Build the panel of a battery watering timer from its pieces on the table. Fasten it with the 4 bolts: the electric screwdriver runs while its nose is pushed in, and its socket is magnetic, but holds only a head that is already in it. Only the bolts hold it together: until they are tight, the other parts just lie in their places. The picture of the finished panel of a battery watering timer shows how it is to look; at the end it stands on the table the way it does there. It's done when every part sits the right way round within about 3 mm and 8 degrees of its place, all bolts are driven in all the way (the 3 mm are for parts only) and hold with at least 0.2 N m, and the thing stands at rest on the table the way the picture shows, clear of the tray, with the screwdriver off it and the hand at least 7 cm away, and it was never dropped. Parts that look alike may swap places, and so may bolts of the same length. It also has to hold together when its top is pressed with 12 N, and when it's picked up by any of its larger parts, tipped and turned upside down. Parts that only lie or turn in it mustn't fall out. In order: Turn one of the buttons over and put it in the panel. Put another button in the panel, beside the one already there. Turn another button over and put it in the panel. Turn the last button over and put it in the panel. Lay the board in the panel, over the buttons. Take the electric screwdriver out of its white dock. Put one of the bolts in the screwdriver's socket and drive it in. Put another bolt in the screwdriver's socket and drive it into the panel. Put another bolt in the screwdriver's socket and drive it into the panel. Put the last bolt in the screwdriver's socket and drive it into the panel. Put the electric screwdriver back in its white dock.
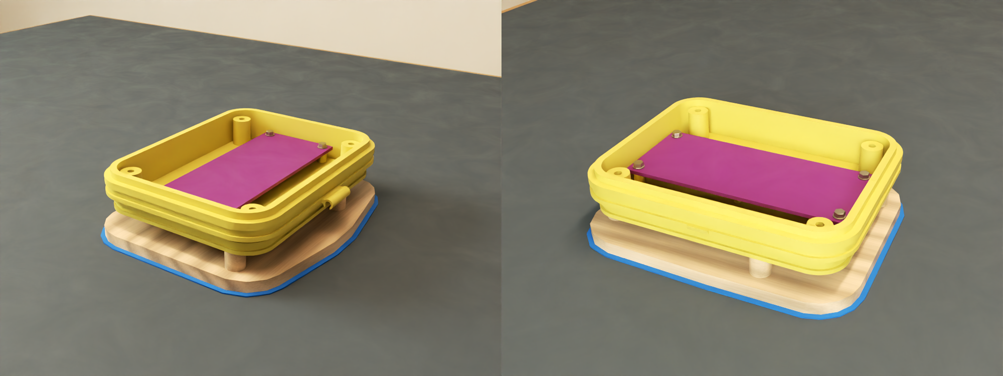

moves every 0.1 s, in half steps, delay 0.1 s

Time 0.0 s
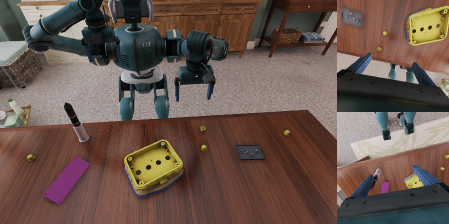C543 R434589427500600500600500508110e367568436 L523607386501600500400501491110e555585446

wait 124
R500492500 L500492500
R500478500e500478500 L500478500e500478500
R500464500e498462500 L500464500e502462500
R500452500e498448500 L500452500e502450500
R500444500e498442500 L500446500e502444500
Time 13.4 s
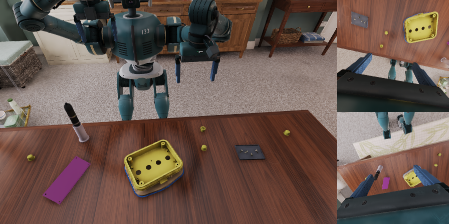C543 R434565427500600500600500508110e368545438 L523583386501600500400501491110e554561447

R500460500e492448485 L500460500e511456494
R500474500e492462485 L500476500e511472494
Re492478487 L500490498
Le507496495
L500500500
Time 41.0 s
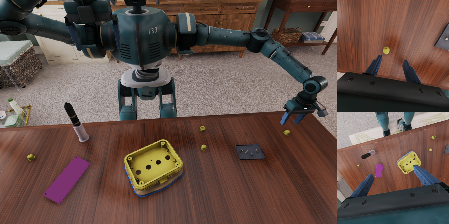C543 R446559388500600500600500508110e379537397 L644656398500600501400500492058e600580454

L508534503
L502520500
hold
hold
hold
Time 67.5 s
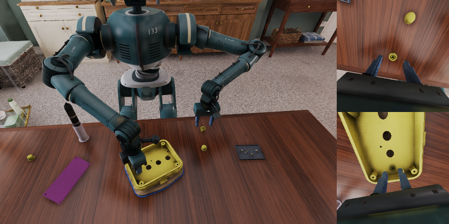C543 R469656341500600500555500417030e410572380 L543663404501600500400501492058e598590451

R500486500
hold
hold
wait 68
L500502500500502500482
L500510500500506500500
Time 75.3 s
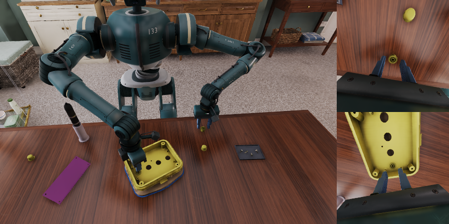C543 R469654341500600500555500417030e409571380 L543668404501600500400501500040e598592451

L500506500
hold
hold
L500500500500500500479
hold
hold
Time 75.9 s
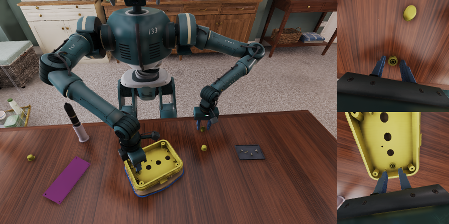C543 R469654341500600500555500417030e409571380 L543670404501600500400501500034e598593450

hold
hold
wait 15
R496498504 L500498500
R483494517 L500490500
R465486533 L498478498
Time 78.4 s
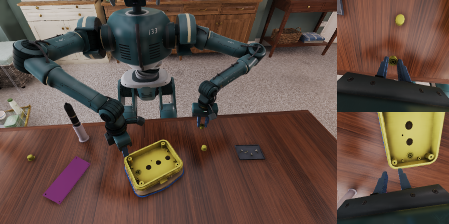C543 R451647357500600499555499417030e386559385 L538660399501600499400502508024e596592442

R461486537 L421480431500534500500
R482494519 L416482427500536500500
L416482427500536500500
L416482427500536500500
R500500500 L416482427498538500500
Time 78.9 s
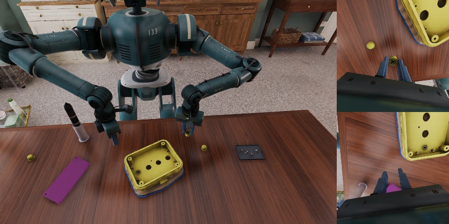C543 R444645364500600500555500417030e380557388 L517654380501600500408501538024e579598417

L416482427498538500500
L418482427498536500500
L416482427500536502500e413484437
L418484429500536502500
L421488431498534500500
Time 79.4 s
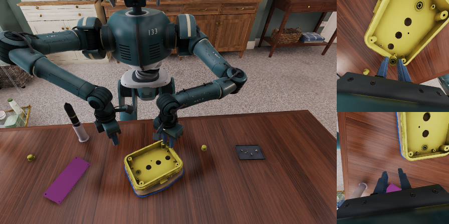C543 R444644364500600500555500417030e380557388 L494649361501600500426501567024e556596399

L429496438498532500500
L444510449498526500500
L461524463498518502500
L478536480498510502500
L491542491
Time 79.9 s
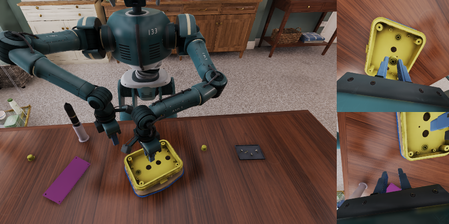C543 R444645364500600500555500417030e380557388 L479652348501600499444501583024e539596393

L498534498
L500522500
hold
hold
hold
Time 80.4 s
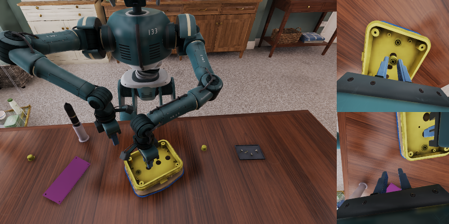C543 R444645364500600500555500417030e380557388 L478658347501600499444502583024e538599393

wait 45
L500502500
hold
L500504502
L500508502
L500510500
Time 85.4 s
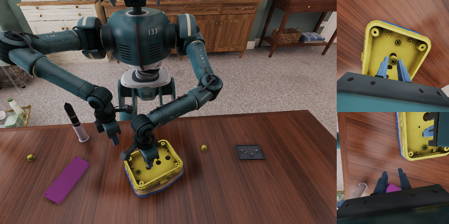C543 R444645364500600500555500417030e380557388 L478659348501600499444502583024e538599394

L500510500
L498510500
L500512500
L500512500
L500510500
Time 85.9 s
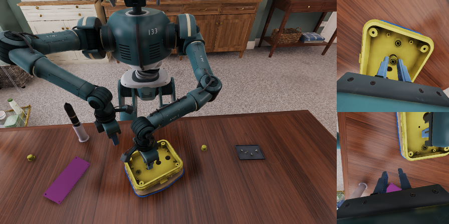C543 R444645364500600500555500417030e380557388 L478662348501600499444501583024e538600394

L500510500
L500510500
L500512500
L500512500
L500510500
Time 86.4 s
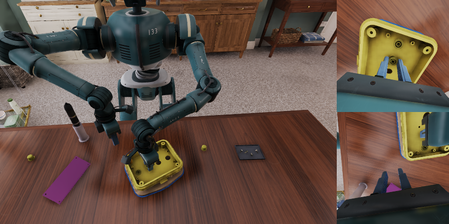C543 R444645364500600500555500417030e380557388 L478664348501600499444501583024e537602394

L500508500
L500508500
hold
L500502500
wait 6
L500502500500500500515
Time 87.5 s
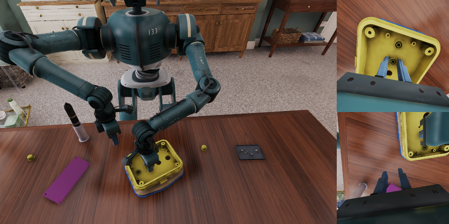C543 R444645364500600500555500417030e380557388 L478666348501600499444501583024e537602394

L500502500500500500505
hold
hold
L500500502
L498494502
L498484500
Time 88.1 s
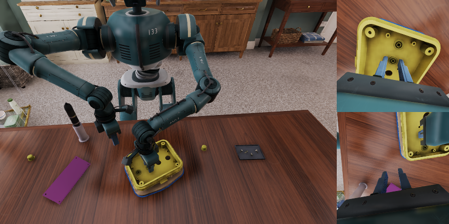C543 R444645364500600500555500417030e380557388 L478665348501600499444501583029e537602394

L500466498e502478494
L502456500
L502454500
L500460500
L500470500
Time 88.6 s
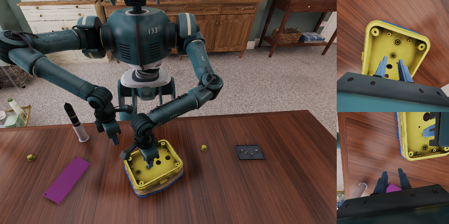C543 R444645364500600500555500417030e380557388 L479655348501600499444501583029e539597393

L500482500
L500492500
hold
hold
hold
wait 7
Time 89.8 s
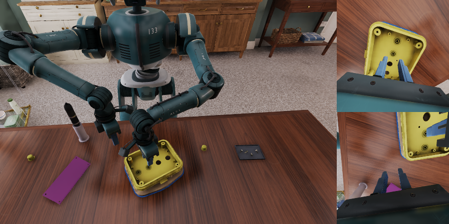C543 R444645364500600500555500417030e380557388 L478653348501600499444501583029e539596393

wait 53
L506496502500498500500
L515490507500492500528
L529486512500484500500
L545488520502478500500
L560496529502470500500
L571502534500464500500e574502528
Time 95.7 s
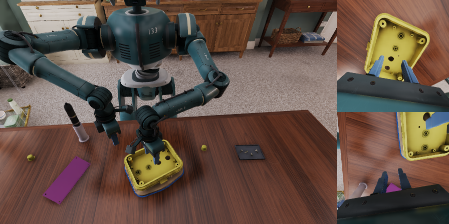C543 R444645364500600500555500417030e380557388 L486650351501600499434501575057e549596396

L575504536500462500500
L577504536502462500500
L577506536502462500500
L577508536502462498500
L577506538500462498500
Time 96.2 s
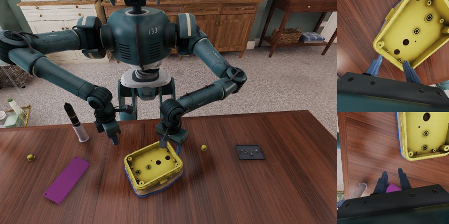C543 R444645364500600500555500417030e380557388 L506652360501600499412501548057e568597407

L577506538500460500500
L577506538500460500500
L577506536502462500500e558488557
L575506536502464500500
L569510534502466500500
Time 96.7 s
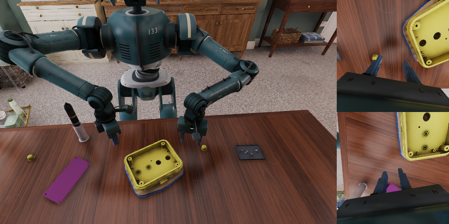C543 R444645364500600500555500417030e380557388 L527653370501600500401501514057e584596422

L560518529500470500500
L546528522500476500500
L531534515500484500500
L517536507
L508528503500498498500
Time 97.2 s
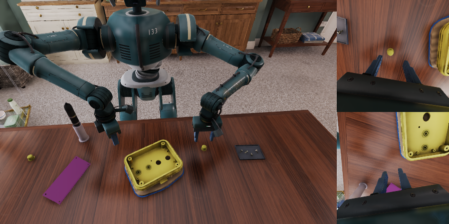C543 R444644364500600500555500417030e380557388 L539659377501600500400501492057e590596432

L502518500
L500508500500500500500
hold
L500498498
hold
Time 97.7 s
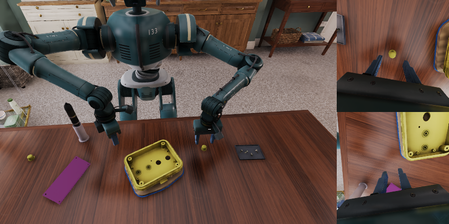C543 R444645364500600500555500417030e380557388 L540663377501600500400501492057e590597432

hold
L500500500
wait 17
L500502500500500500483
L500506500
L502512498
L502520496
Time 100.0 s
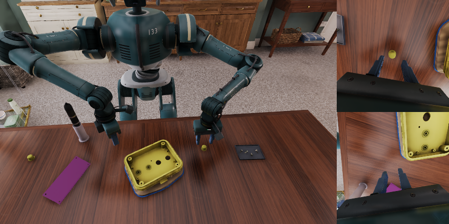C543 R444645364500600500555500417030e380557388 L540664377501600500400501492040e590598432

L504528496
L502530496
L502528498
L500522500
L502514500
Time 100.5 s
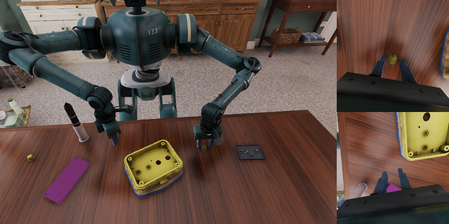C543 R444645364500600500555500417030e380557388 L541671376501600500400501492040e589600431

L500506500
hold
L500500500500500500474
hold
hold
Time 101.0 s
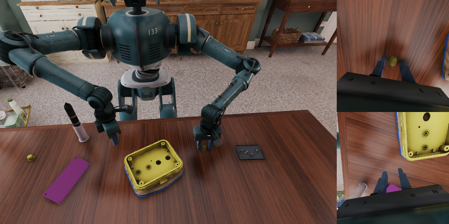C543 R444645364500600500555500417030e380557388 L541672376501600500400501492030e588601431

hold
hold
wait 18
R500500500500500500513
R502496498500502496500 L500494500
R504490498501504490500 L498486500
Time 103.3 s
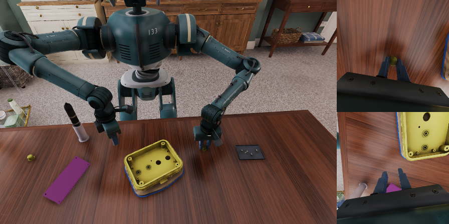C543 R444644364500600500555500417038e380557388 L541672376501600500400501492021e589600431

R512476501502508478500 L492466499500500504500
R520464502503510466500 L484448497499500512500
R526452502505514458500 L470430496498500524500e513474509
R528446504508516452500 L452422494497500534500
R530440504510516449500 L437414491496500546500
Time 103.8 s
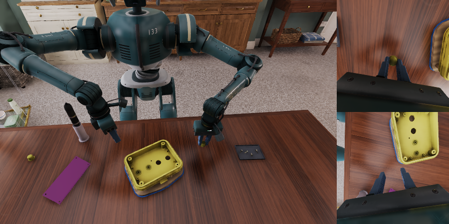C543 R449636364527596502546489412043e367560394 L536659375489599499401489492021e591596433

R528438502512514447500 L425410490498500554500
R528438502514514447500e453530532 L421406489497500560500
R528438500514514447500 L419406489495500562500
R528436500514512449500 L419404489495500560500
R526436500516512449500 L421400487495500560500
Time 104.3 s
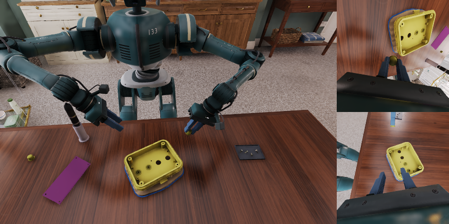C543 R457619365569573505526482405043e355569402 L516635373443582495418443493021e592595436

R526434498518510447500 L421400485495500562500
R526432500520508447500 L423400488495500562500e491518493
R524432502520508447500 L425398490495500560500
R524432502520506447500 L427398488495500560500
R524438502518504451500 L427406488495500558500
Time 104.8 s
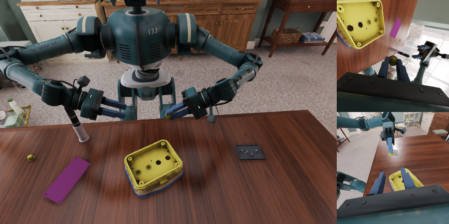C543 R464602365594533507511491401043e351581407 L496609370409540493460409497021e589601433

R528446502516502457500 L431414490496500552500
R532458505513502469500 L436430493497500542500
R532470505510500477500 L442450493498500530500
R530484504505500486500 L456470494499500518500
R522496502502500494500 L470488498
